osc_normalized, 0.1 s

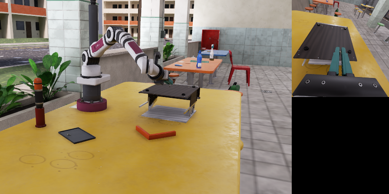R 469 -84 966, 16 90 -40, 99 -14 9, 6. Camera 773 -1317 1193, -31 92 -23, 94 33 3

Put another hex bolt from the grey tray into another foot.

[0.095, 0.065, -0.026, 0.092, 0.020, -0.023, 1.00]
